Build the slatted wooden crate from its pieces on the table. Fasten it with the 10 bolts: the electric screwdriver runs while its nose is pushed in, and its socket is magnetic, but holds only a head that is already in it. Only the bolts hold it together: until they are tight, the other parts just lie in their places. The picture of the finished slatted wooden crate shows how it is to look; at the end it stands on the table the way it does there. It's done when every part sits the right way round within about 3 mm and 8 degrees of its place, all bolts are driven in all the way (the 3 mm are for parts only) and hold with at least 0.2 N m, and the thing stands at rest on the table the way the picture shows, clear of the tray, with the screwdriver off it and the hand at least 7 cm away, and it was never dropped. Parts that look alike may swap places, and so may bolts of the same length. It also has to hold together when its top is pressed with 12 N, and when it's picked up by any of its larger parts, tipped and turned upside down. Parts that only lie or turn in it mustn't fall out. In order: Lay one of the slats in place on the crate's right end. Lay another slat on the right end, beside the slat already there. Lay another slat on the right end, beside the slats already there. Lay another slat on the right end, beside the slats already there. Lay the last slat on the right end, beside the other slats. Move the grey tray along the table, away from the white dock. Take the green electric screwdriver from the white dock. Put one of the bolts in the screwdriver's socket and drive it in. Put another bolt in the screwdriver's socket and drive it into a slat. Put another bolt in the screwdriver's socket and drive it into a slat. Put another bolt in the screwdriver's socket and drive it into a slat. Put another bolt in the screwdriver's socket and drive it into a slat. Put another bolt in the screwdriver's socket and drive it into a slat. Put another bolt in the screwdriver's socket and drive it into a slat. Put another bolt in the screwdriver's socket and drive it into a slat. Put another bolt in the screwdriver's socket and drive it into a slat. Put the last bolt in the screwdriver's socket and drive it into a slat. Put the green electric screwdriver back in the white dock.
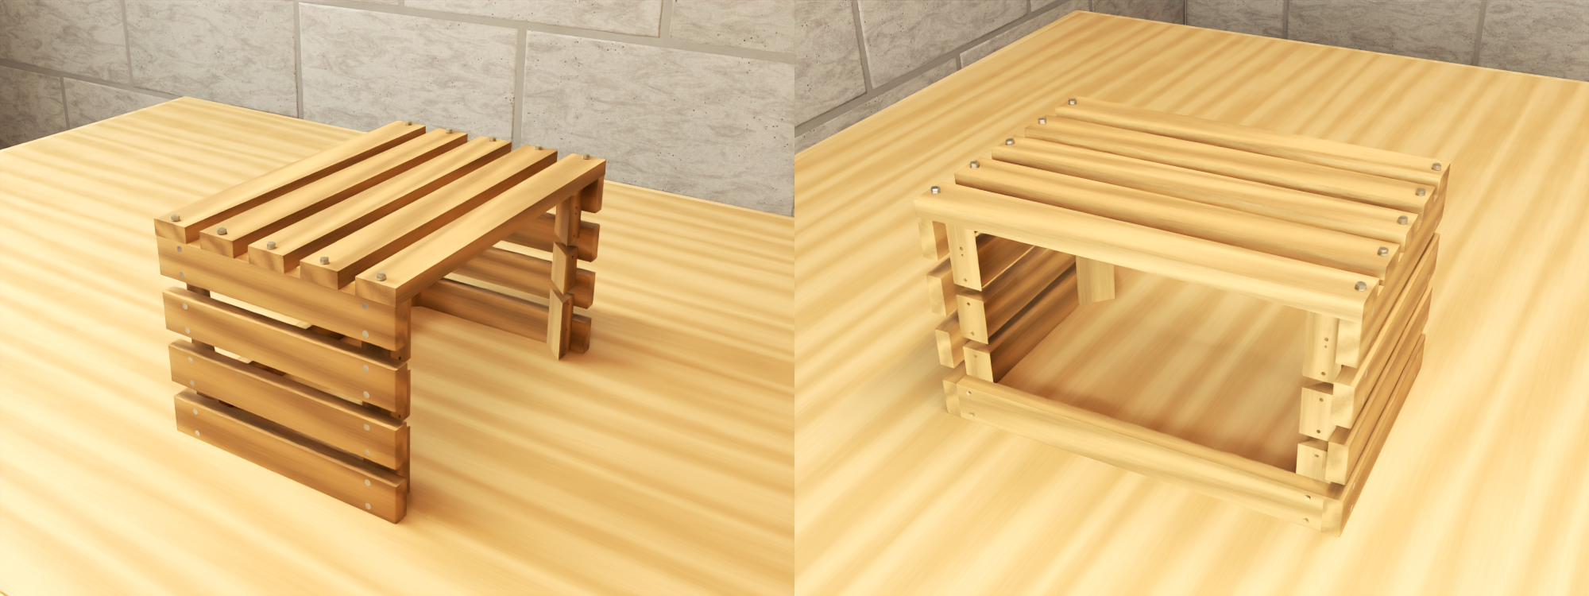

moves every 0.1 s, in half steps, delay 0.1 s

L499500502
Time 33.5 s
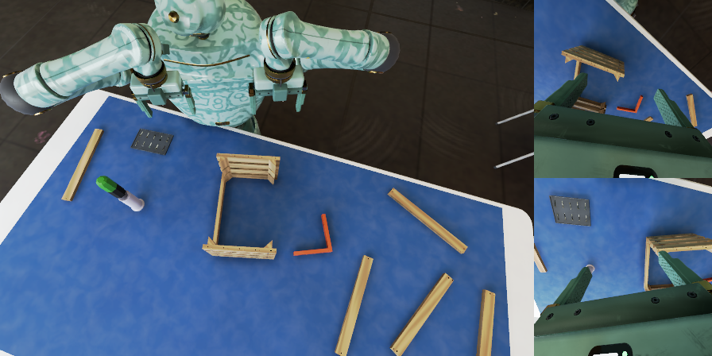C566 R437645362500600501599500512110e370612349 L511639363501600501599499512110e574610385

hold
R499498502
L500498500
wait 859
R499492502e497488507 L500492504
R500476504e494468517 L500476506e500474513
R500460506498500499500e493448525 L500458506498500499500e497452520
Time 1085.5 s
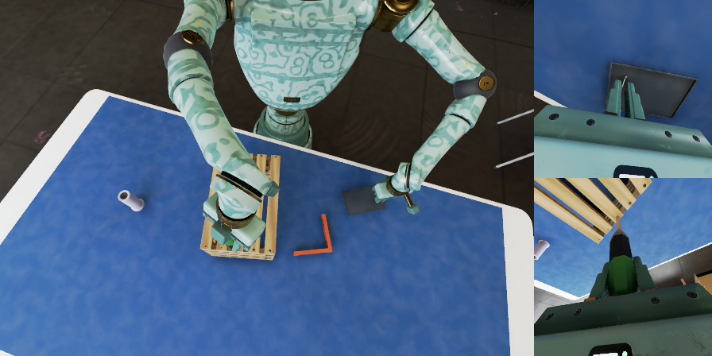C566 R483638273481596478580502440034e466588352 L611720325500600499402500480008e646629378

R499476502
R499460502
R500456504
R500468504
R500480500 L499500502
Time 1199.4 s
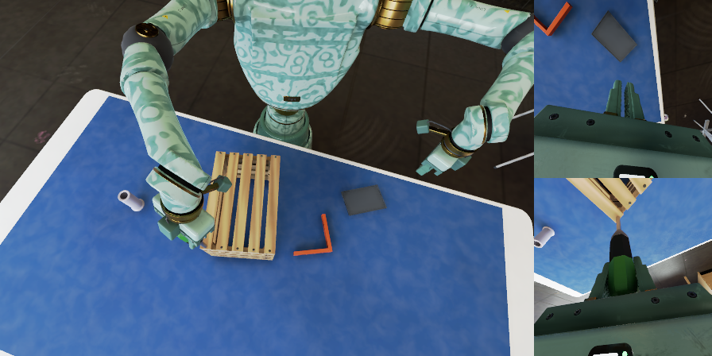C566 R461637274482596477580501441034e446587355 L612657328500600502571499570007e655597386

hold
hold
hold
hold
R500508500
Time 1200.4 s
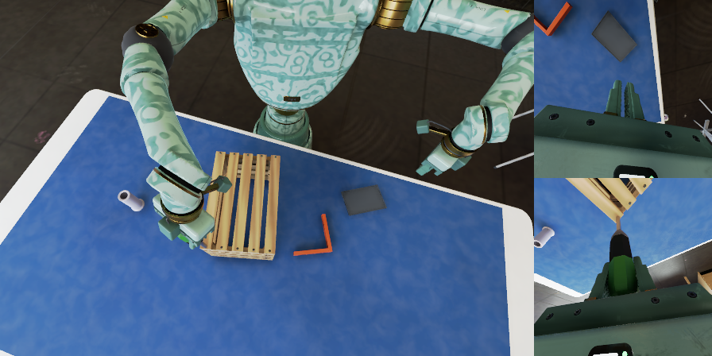C566 R461638274482596477580501441034e446587355 L612657328500600502571499570007e655597386

R499506502
hold
hold
R500506500
hold
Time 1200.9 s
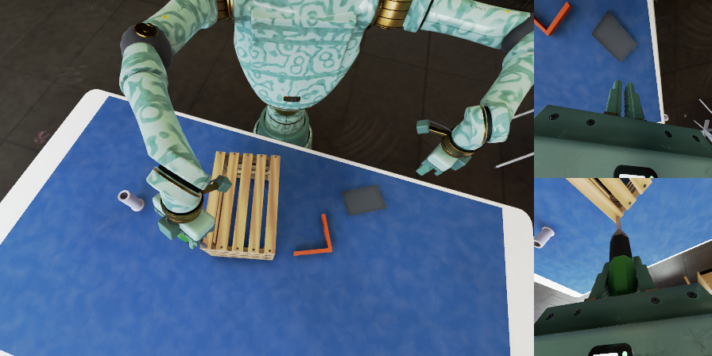C566 R461638274482596477580501441034e446587355 L612657328500600502571499570007e655597386

hold
hold
hold
hold
R500504500
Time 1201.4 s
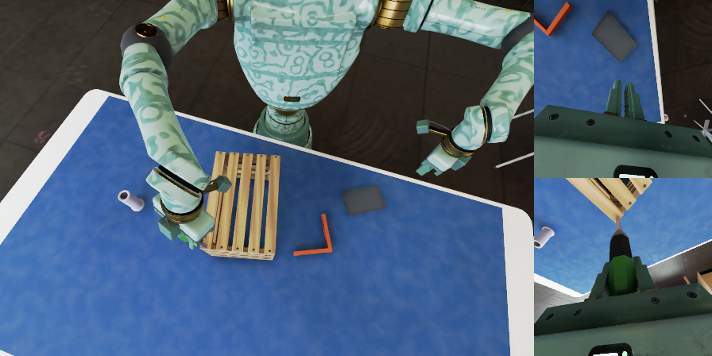C566 R461638274482596477581501441034e446587355 L612657328500600502571499570007e655597386

R500500500
R500494500
R499486502
R499474502
R499458502e509476503
R502452501 Le500500500
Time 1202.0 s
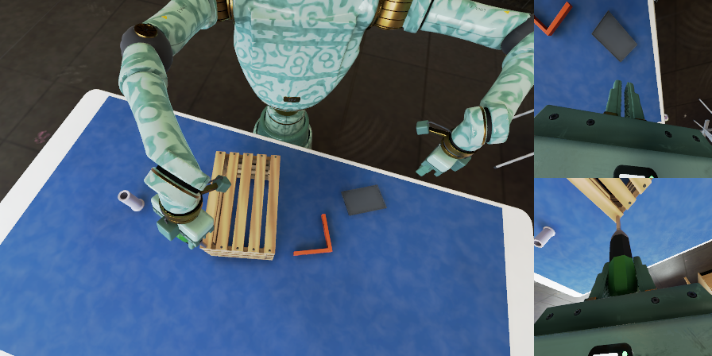C566 R460635274483596479580502441034e447585355 L612657327500600502571499570007e655596386

R501464503
R501486503
hold
hold
hold
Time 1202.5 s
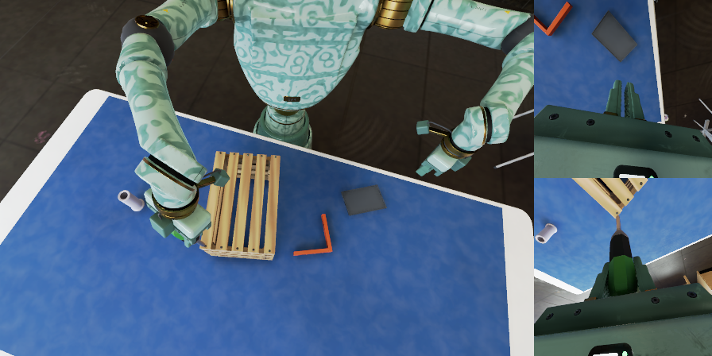C566 R461629274482596478580501441034e448583355 L612657328500600502571499570007e655597386

hold
hold
hold
R499496502
hold
hold
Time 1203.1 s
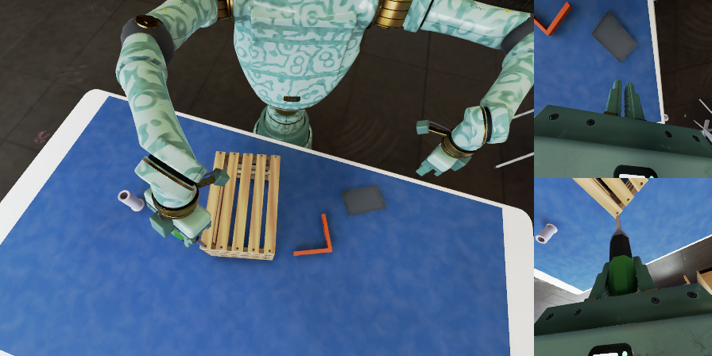C566 R460629274482596478580501441034e448584355 L612657328500600502571499570007e655597386

hold
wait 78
R491496507
R480500514
R461504524
R445508533
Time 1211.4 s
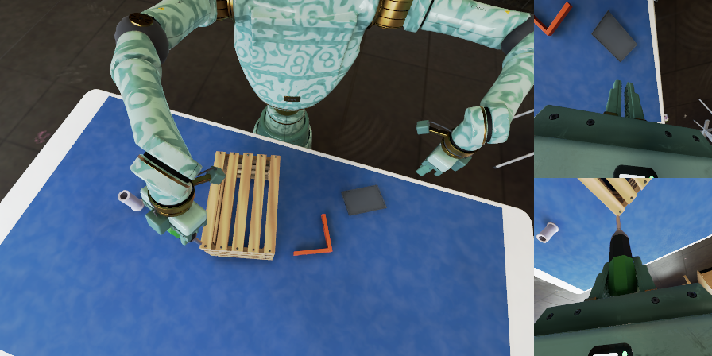C566 R456630277482596477581501441034e442583357 L612657328500600502571499570007e655597386

R429510542
R421514547
R414514549
R414516549
R414518549
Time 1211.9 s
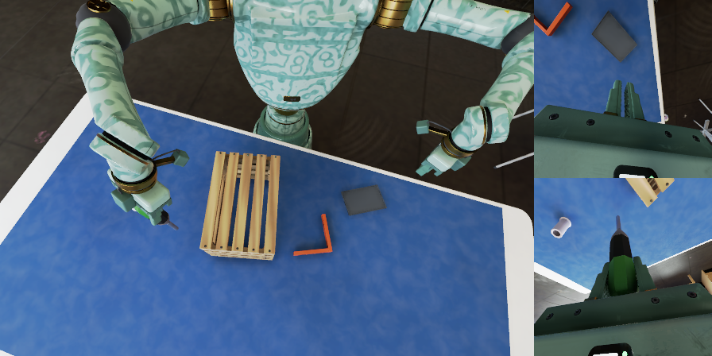C566 R435635288482596477581501441034e420585369 L612657328499600502571499570007e655597386

R415518550
R415516550e441512555
R415516551 Le500500500
R417516550
R415520550e458520557
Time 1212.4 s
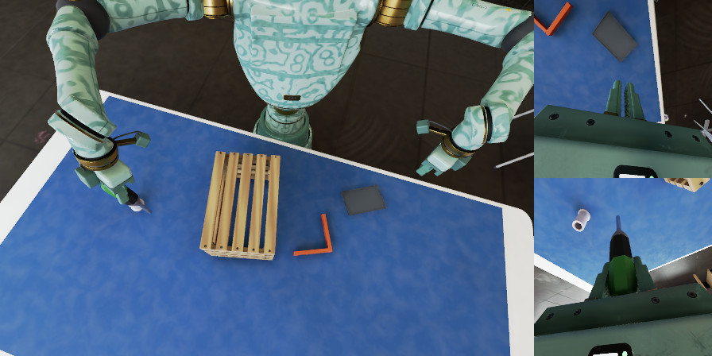C566 R412641302482596477581501441034e404591384 L612657328500600502571499570007e655597386

R415514545 Le500498500
R414516547
R419514545
R426522543
R444520530
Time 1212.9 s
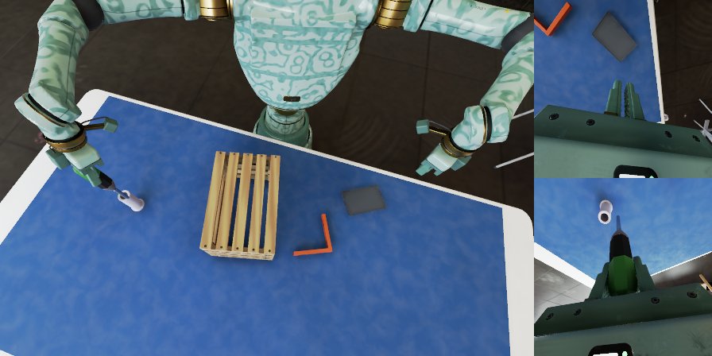C566 R390646314483596477581501441034e395595399 L612657328500600502571499570007e655597386

R460522521
R480518514
R493514506499500502500
R501508503
hold
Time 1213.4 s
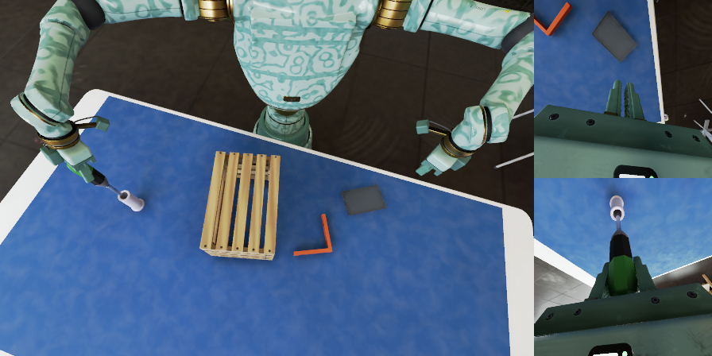C566 R385652317482596477581501441034e394598402 L612657328500600502571499570007e655597386

hold
hold
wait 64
R501498503
R501506503
R500518504
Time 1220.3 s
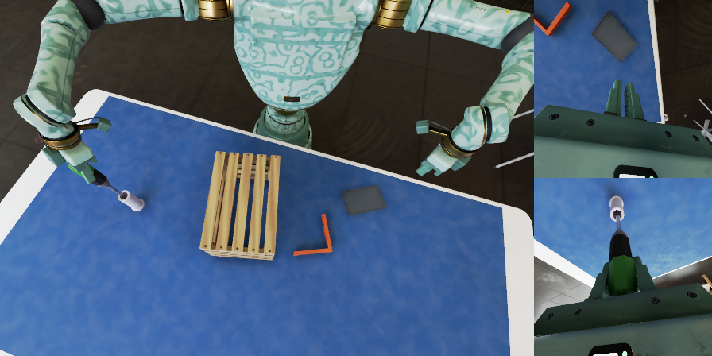C566 R385653317482596477581501441034e394598402 L612657328500600502571499570007e655597386

R500530504
R501542503
R501552503
R501556503
R499558502
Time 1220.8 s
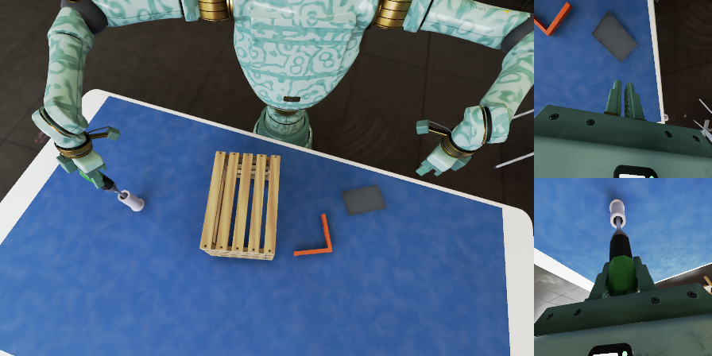C566 R385665317482596477580501441034e394601401 L612657328500600502571499570007e655597386

R501556503
R501550503
R501538503
R501526503
R502516501
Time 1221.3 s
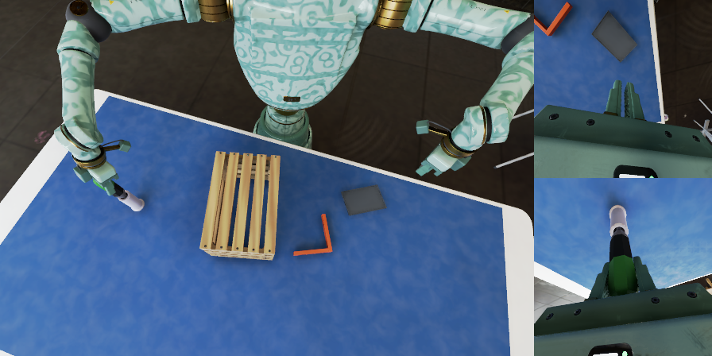C566 R385678317482596477580501441034e395605399 L612657328500600502571499570007e655597386

R502512501
R502506501
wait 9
R502500501
hold
R502502501
R500496500
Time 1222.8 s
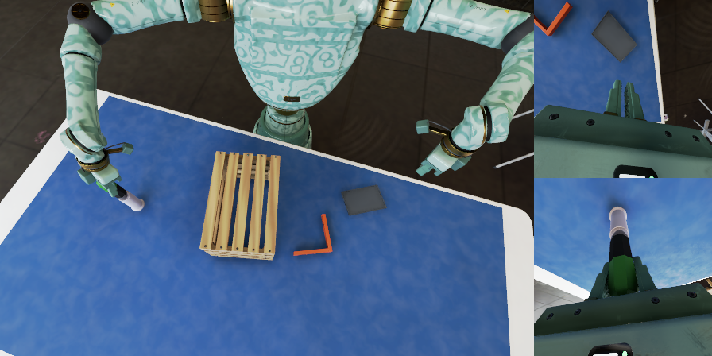C566 R385681317481596478580502441034e395605398 L612657328500600502571499570007e655597386

hold
hold
R502496501
hold
hold
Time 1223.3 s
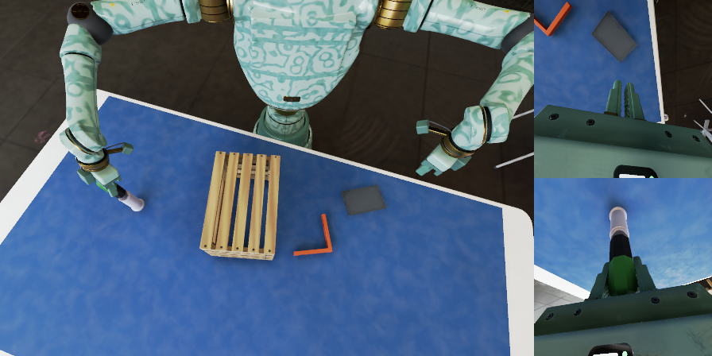C566 R385680317481596478580502441034e395605398 L612657328500600502571499570007e655597386

hold
hold
R502498501498500499524
hold
R499500502
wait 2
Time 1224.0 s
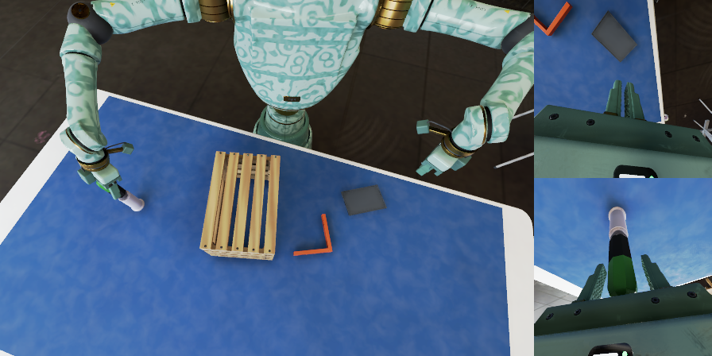C566 R385680317482596477581501441058e395605399 L612657328500600502571499570007e655597386

hold
hold
R500494500
R500484500
R500470500
R502454501
